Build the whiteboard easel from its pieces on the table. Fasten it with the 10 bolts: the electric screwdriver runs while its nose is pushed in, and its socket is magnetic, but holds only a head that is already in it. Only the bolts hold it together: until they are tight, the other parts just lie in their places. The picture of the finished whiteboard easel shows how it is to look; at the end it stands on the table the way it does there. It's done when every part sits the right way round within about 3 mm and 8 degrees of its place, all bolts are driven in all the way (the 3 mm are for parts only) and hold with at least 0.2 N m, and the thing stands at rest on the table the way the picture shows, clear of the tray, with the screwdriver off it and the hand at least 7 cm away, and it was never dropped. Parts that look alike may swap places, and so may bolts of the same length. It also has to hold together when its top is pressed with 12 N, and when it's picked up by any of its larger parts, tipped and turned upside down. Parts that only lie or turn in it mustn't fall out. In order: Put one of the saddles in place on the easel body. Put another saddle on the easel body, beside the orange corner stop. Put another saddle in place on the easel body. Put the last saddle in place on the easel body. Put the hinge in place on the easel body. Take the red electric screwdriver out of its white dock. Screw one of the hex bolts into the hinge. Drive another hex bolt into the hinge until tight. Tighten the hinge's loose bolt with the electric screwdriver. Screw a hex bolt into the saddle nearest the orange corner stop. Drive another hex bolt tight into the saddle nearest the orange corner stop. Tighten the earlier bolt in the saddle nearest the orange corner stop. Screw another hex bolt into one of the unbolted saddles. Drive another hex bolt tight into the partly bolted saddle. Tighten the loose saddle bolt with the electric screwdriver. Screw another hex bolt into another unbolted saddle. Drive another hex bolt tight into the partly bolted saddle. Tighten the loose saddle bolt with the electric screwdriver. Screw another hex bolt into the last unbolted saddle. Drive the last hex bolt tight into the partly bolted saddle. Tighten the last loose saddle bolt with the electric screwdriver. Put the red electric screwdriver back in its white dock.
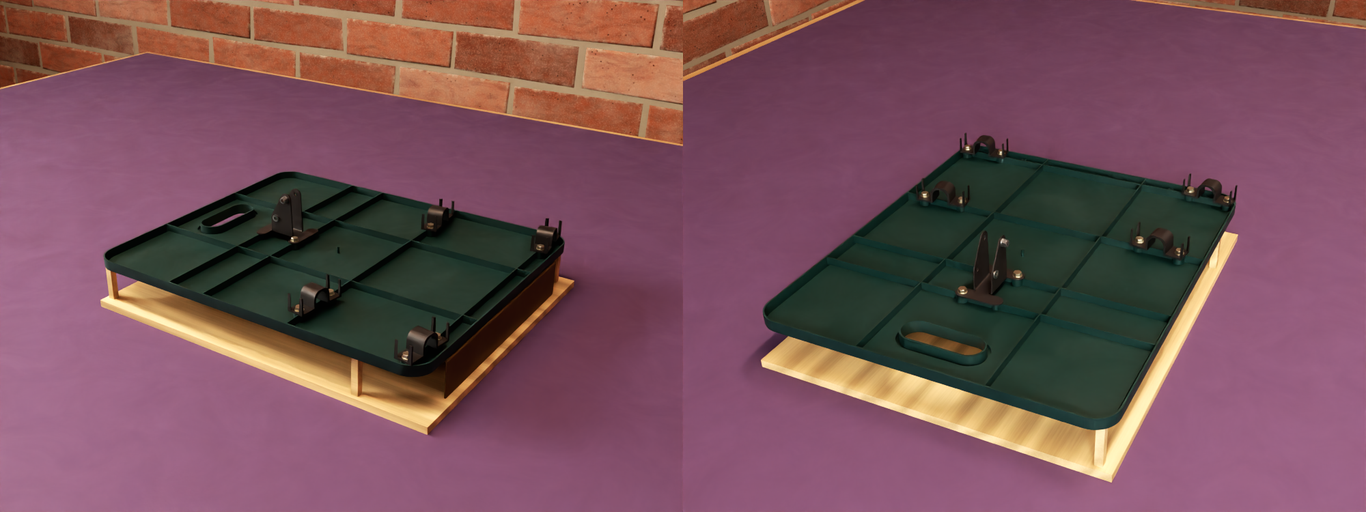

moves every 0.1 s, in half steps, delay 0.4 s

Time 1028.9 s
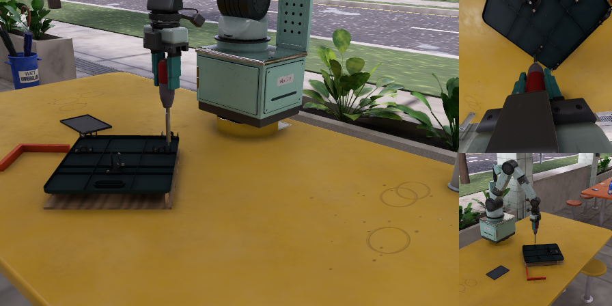C523 R466566504499600499423500564035e484443551

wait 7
R500500500
R499506502
R498512503
R499514502
R500510500
R500506500
hold
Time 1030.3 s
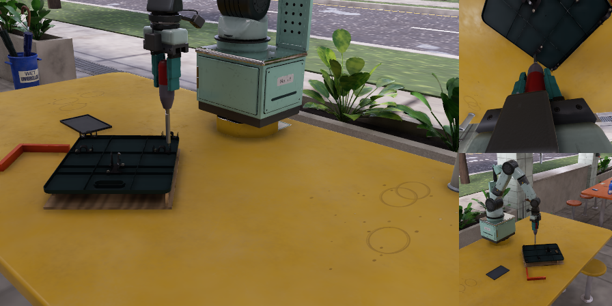C523 R466568504499600499423500564035e484444551

R500500500
hold
hold
hold
hold
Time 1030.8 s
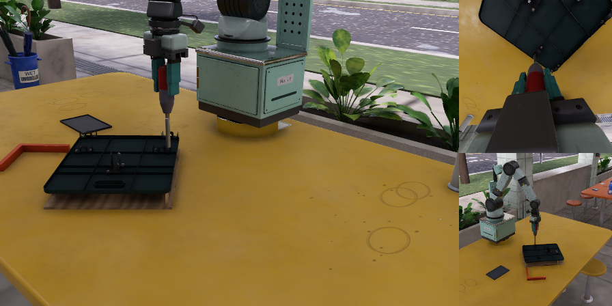C523 R466570504499600499423500564035e483445549

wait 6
R503498499
R503500499
hold
R500502500
R500502500
R500502500
R500502500
hold
hold
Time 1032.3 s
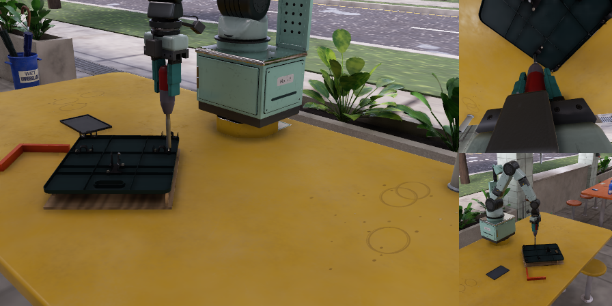C523 R466570504499600499423500564035e483445549

hold
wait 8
R501498498
R499498497
R499500497
hold
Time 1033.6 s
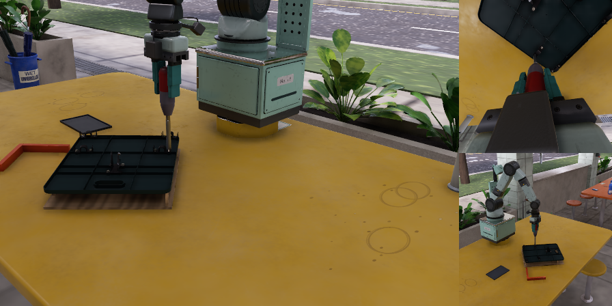C523 R466571504499600499423500564035e483445548

R500502500
hold
R502500501
R503498502
R501500503
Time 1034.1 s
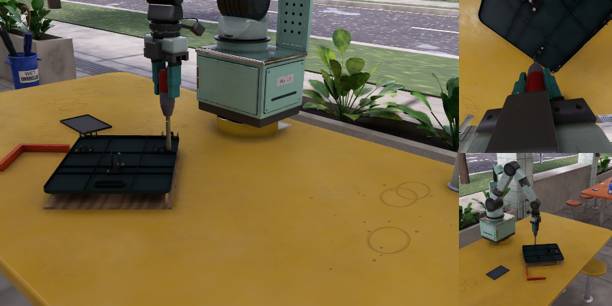C523 R466571503499600499423500564035e482446548

R496500502
R497500498
R498500496
R502500497
R504500498
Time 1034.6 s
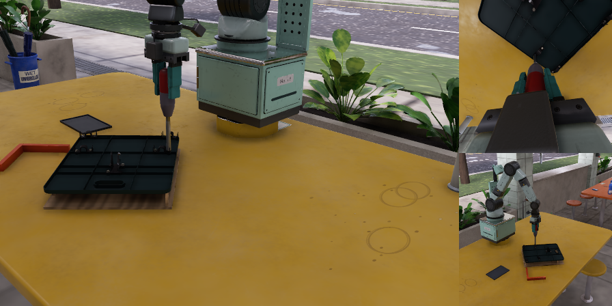C523 R466572504499600499423500564035e482446548

R503500499
R499500502
hold
hold
hold
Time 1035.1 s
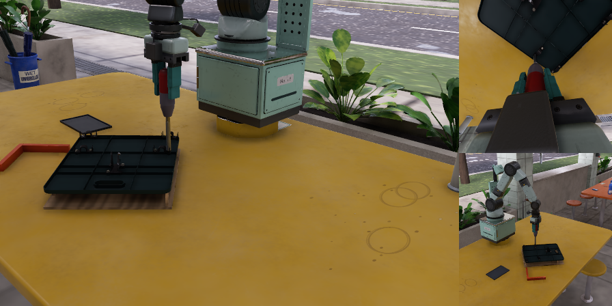C523 R466572503499600500423499564035e483446547

hold
Re515500491
hold
hold
hold
hold
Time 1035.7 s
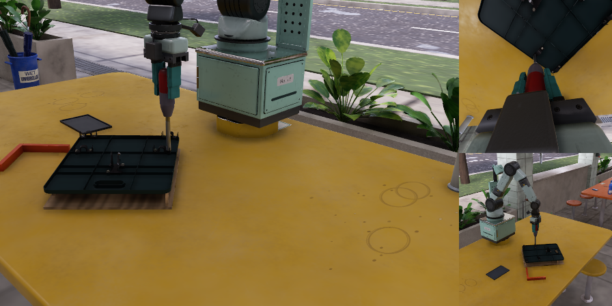C523 R466572504499600499423500564035e483446547

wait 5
R500502500
R501504498
R501506498
R500508500
hold
R500506500
hold
hold
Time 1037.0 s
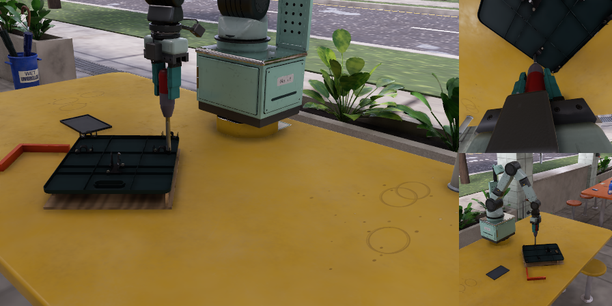C523 R466572503499600500423499564035e484446546

R503506499
hold
R500506500
R500508500
hold
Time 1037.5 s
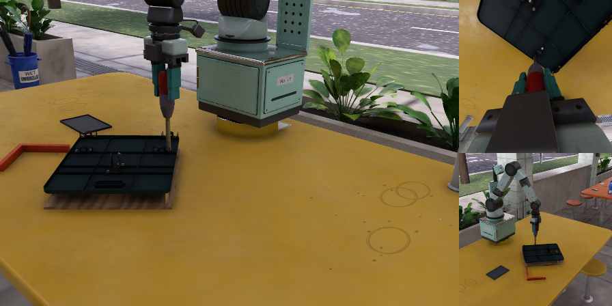C523 R466572503499600500423500564035e484446546

hold
hold
hold
hold
hold
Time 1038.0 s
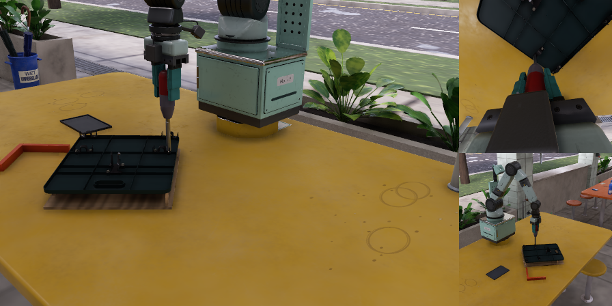C523 R466573503499600500423499564035e484446546

R502508501
hold
R500508500
hold
hold
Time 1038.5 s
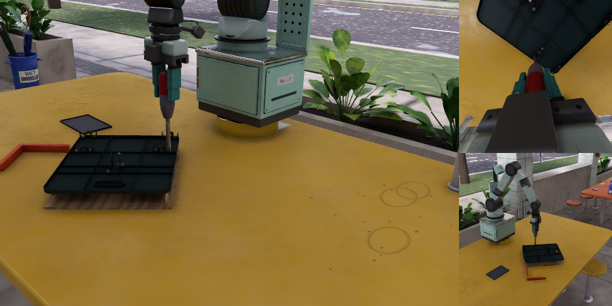C523 R466573503499600500423499564035e484446546

R502506501
hold
hold
R500508500
hold
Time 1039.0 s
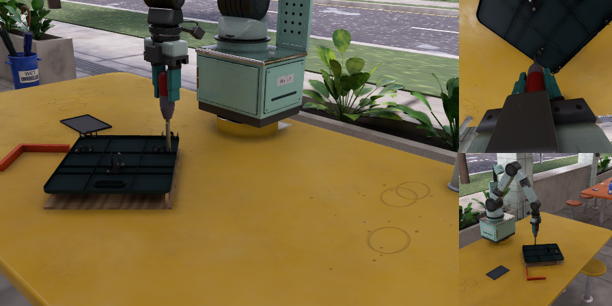C523 R466573503499600500423500564035e484447545

hold
R502506501
R502508501
hold
R500504500
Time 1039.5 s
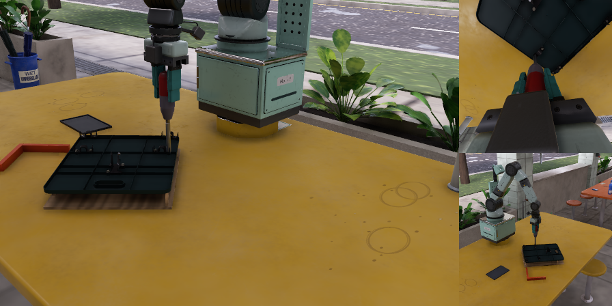C523 R466573503499600500423500564035e484447545

R502500501
R502498501
R502498501
hold
hold
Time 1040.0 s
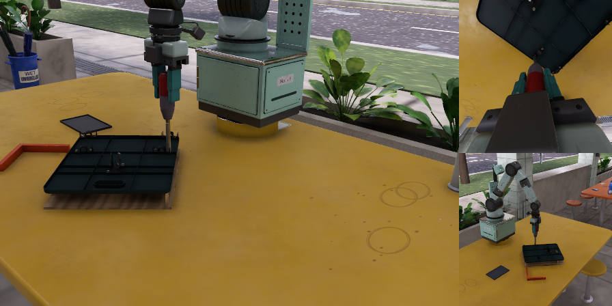C523 R466573503499600499423500564035e484446546

hold
hold
hold
hold
hold
